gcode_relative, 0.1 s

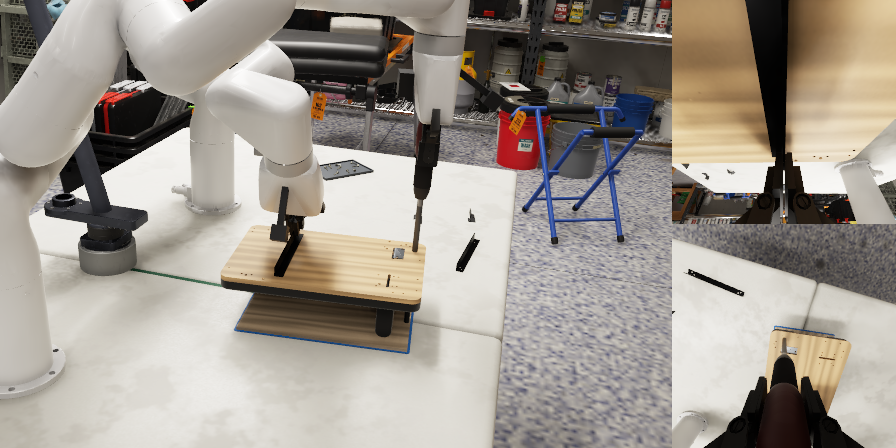R 551 59 280, 0 0 -100, 26 -97 -1, 34. L 344 36 129, -6 47 -88, -99 -11 1, 1. Camera 670 -1010 610, -22 89 -40, 96 26 5

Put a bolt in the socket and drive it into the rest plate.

T1 G91 G1 X0.0 Y0.0 Z0.0 A0.0 B0.0 C0.0 S0.0
T2 G91 G1 X0.0 Y0.0 Z0.0 A0.0 B0.0 C0.0 S0.0
